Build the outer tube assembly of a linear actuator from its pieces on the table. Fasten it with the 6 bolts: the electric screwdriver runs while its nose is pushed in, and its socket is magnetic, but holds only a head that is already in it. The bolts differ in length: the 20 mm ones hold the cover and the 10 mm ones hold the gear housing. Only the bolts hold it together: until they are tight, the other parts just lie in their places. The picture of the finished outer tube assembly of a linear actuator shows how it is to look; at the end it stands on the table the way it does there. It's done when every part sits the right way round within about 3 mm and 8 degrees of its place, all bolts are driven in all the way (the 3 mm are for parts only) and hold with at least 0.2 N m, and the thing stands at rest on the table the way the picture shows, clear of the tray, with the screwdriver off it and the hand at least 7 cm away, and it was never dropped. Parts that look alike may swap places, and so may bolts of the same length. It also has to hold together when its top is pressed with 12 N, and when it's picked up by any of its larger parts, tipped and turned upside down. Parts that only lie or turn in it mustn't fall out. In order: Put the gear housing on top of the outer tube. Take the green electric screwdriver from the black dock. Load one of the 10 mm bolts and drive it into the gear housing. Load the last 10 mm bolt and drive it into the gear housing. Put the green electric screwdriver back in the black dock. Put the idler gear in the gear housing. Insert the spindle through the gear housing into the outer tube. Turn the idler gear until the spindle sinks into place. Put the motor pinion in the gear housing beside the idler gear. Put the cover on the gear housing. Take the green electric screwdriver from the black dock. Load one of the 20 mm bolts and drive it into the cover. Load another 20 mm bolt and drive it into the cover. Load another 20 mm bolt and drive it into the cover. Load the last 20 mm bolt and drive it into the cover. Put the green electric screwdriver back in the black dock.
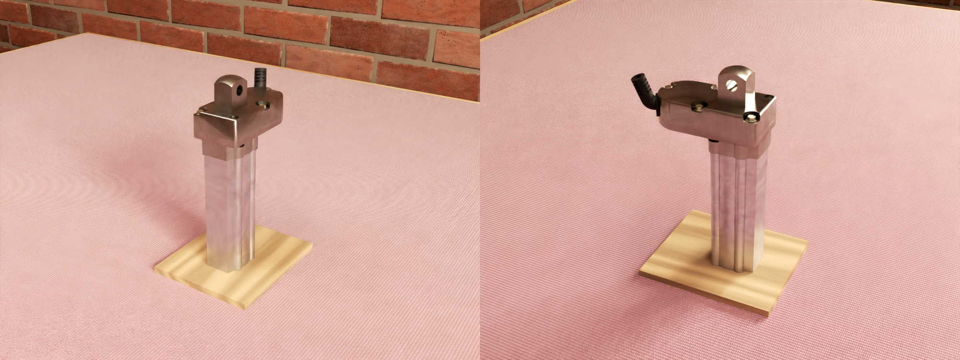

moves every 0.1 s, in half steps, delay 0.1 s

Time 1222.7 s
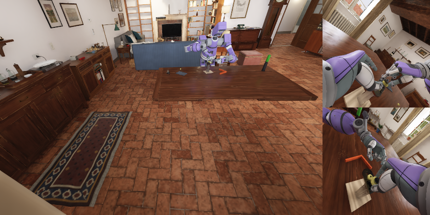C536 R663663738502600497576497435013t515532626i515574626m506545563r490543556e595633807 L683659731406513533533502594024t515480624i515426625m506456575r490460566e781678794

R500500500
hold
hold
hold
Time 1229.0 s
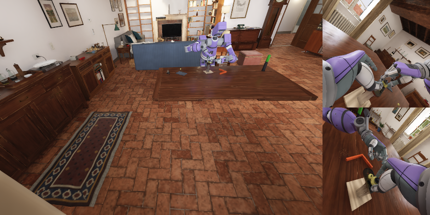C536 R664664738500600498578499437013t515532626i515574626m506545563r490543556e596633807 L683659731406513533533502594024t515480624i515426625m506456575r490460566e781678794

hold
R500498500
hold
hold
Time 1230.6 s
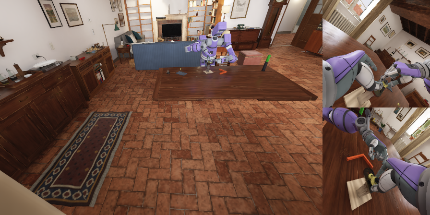C536 R663664738499600498579500438013t515532626i515574626m506545563r490543556e596633806 L683659731406513533533502594024t515480624i515426625m506456575r490460566e781678794

hold
hold
hold
hold
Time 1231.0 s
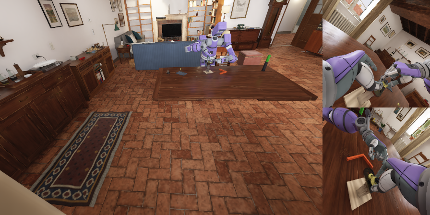C536 R663664738499600498579500438013t515532626i515574626m506545563r490543556e596633806 L683659731406513533533502594024t515480624i515426625m506456575r490460566e781678794

hold
hold
hold
hold
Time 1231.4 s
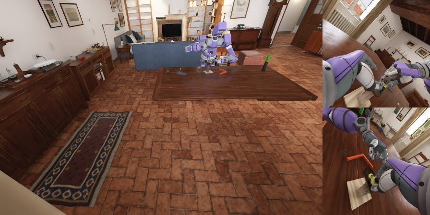C536 R663664738499600498579500438013t515532626i515574626m506545563r490543556e596633806 L683659731406513533533502594024t515480624i515426625m506456575r490460566e781678794

hold
hold
hold
hold
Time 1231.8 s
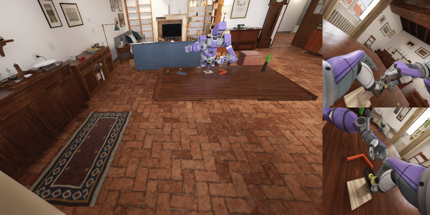C536 R663664738499600498579500438013t515532626i515574626m506545563r490543556e596633806 L683659731406513533533502594024t515480624i515426625m506456575r490460566e781678794

hold
hold
hold
hold
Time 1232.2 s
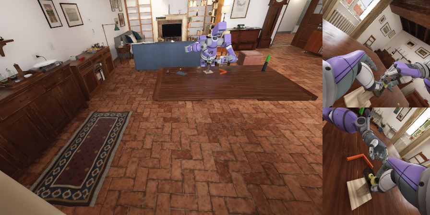C536 R663664738499600498579500438013t515532626i515574626m506545563r490543556e596633806 L683659731406513533533502594024t515480624i515426625m506456575r490460566e781678794

hold
hold
hold
hold
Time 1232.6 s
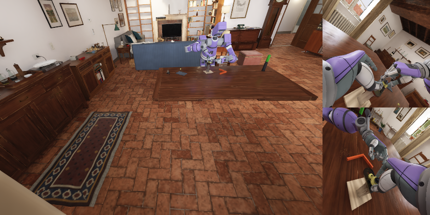C536 R663664738499600498579500438013t515532626i515574626m506545563r490543556e596633806 L683659731406513533533502594024t515480624i515426625m506456575r490460566e781678794

hold
hold
hold
hold
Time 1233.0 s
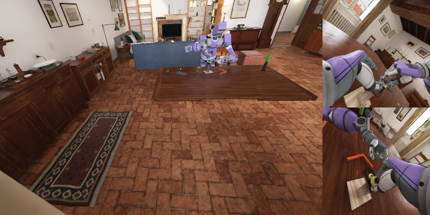C536 R663664738499600498579500438013t515532626i515574626m506545563r490543556e596633806 L683659731406513533533502594024t515480624i515426625m506456575r490460566e781678794

hold
hold
hold
hold
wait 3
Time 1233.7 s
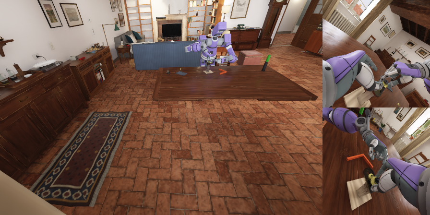C536 R663664738499600498579500438013t515532626i515574626m506545563r490543556e596633806 L683659731406513533533502594024t515480624i515426625m506456575r490460566e781678794

hold
hold
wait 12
R500500500498502501500
hold
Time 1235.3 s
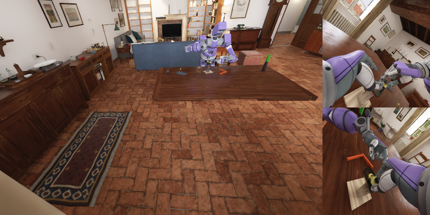C536 R663664738499600498579500438013t515532626i515574626m506545563r490543556e596633806 L683659731406513533533502594024t515480624i515426625m506456575r490460566e781678794

R500502500
R500502500
R500504500
R500504500
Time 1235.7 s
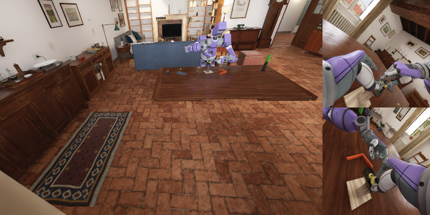C536 R663665738499600498578499437013t515532626i515574626m506545563r490543556e596633806 L683659731406513533533502594024t515480624i515426625m506456575r490460566e781678794

R500504500
R500504500
hold
R500502500
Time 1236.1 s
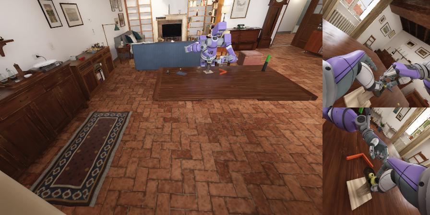C536 R663665738499600498578499437013t515532626i515574626m506545563r490543556e596634807 L683659731406513533533502594024t515480624i515426625m506456575r490460566e781678794

R501502502
R501504502
R500504500
R500500500
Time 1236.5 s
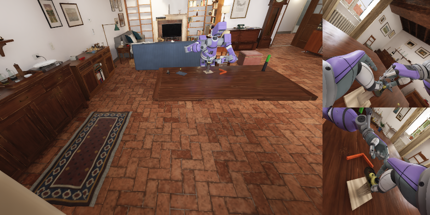C536 R663666738499600497578499437013t514532626i515574626m506545563r490543556e596634807 L683659731406513533533502594024t515480624i515426625m506456575r490460566e781678794

hold
hold
hold
hold
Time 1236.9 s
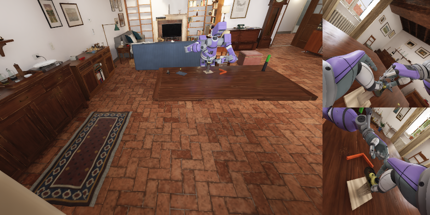C536 R663666738499600498578500437013t514532626i515574626m506545563r490543556e596634807 L683659731406513533533502594024t515480624i515426625m506456575r490460566e781678794

Rt503517495
hold
hold
hold
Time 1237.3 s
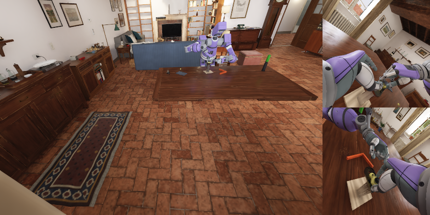C536 R663666738499600498578499437013t515532626i515574626m506545563r490543556e596634807 L683659731406513533533502594024t515480624i515426625m506456575r490460566e781678794

hold
hold
hold
Rt501517495
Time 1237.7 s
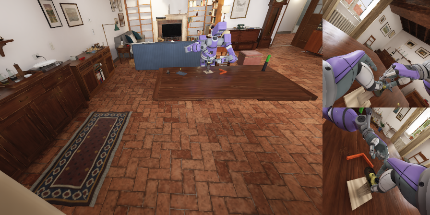C536 R663666738499600498578499437013t515532626i515574626m506545563r490543556e596634807 L683659731406513533533502594024t515480624i515426625m506456575r490460566e781678794

hold
hold
hold
hold
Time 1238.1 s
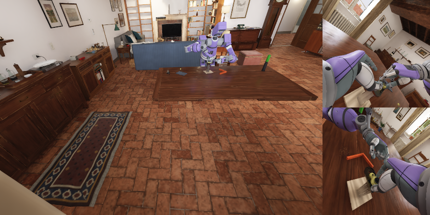C536 R663666738499600498578499437013t515532626i515574626m506545563r490543556e596634807 L683659731406513533533502594024t515480624i515426625m506456575r490460566e781678794

hold
hold
hold
hold
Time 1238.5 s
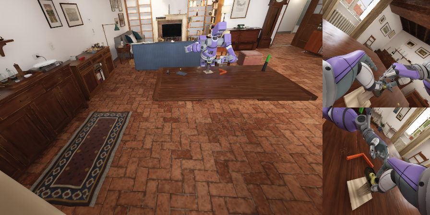C536 R663666738499600498578499437013t515532626i515574626m506545563r490543556e596634807 L683659731406513533533502594024t515480624i515426625m506456575r490460566e781678794

hold
hold
hold
hold
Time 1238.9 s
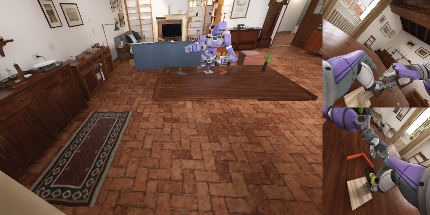C536 R663666738499600498578499437013t515532626i515574626m506545563r490543556e596634807 L683659731406513533533502594024t515480624i515426625m506456575r490460566e781678794

hold
hold
hold
hold
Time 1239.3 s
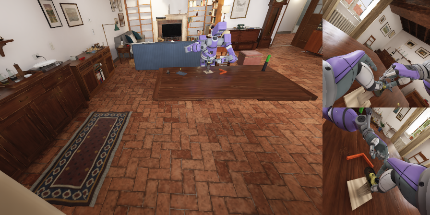C536 R663666738499600498578499437013t515532626i515574626m506545563r490543556e596634807 L683659731406513533533502594024t515480624i515426625m506456575r490460566e781678794

hold
hold
hold
hold
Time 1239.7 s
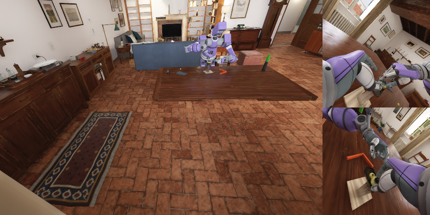C536 R663666738499600498578499437013t515532626i515574626m506545563r490543556e596634807 L683659731406513533533502594024t515480624i515426625m506456575r490460566e781678794

hold
hold
hold
hold
hold
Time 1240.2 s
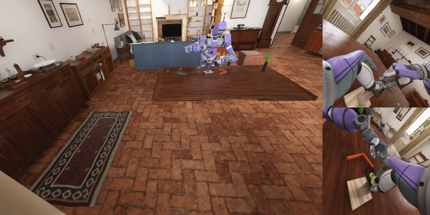C536 R663666738499600498578499437013t515532626i515574626m506545563r490543556e596634807 L683659731406513533533502594024t515480624i515426625m506456575r490460566e781678794

hold
hold
hold
hold
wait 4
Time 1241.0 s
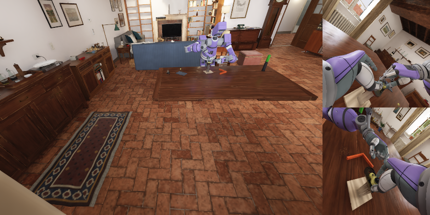C536 R663666738499600498578499437013t515532626i515574626m506545563r490543556e596634807 L683659731406513533533502594024t515480624i515426625m506456575r490460566e781678794

hold
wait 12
Rt501517495
Rt501511497i501489498
Rt500503500i500497500
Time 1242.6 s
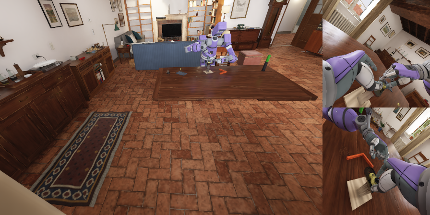C536 R663666738499600498578499437013t515532626i515574626m506545563r490543556e596634807 L683659731406513533533502594024t515480624i515426625m506456575r490460566e781678794

Rt500499500i500501500
Rt500499500i500501500
Rt500498500i500502500
Rt500498500i500502500
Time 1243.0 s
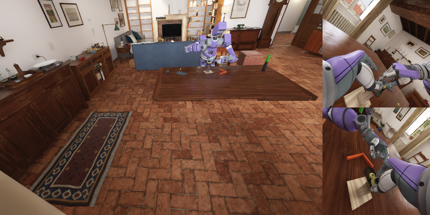C536 R663666738499600498578499437016t515530626i515576626m506545563r490543556e596634807 L683659731406513533533502594024t515480624i515426625m506456575r490460566e781678794

Rt500492499i500506500m500499503r500499502
Rt500485498i500507500m500499507r500498506
Rt500488498i500504499m500498507r500498508
Rt500494499i500500499m500500506r500498506
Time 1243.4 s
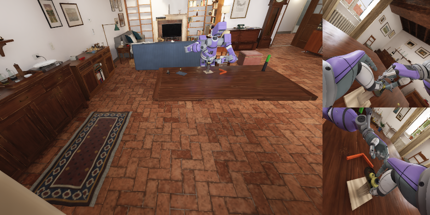C536 R663666738499600498578499437028t515520625i515583626m506544567r490541559e596634807 L683659731406513533533502594024t515480624i515426625m506456575r490460566e781678794

Ri500497500m500500505r500499504
Ri500496500r500500503
Rt500501500i500495500
Rm500500501
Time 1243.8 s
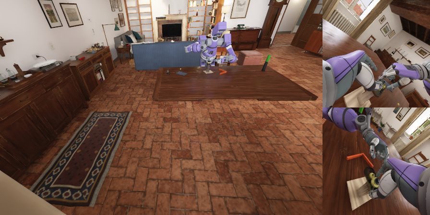C536 R663666738499600498578499437030t515517624i515579625m506543573r490540565e596634807 L683659731406513533533502594024t515480624i515426625m506456575r490460566e781678794

hold
hold
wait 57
R500502496502504499500
R501502493502506499500
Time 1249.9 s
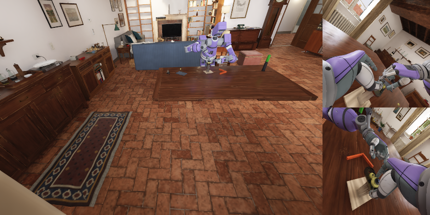C536 R663666738499600498578499437028t515517624i515577625m506543574r490540566e596634807 L683659731406513533533502594024t515480624i515426625m506456575r490460566e781678794

R501502493504506498500
R502502495
hold
hold
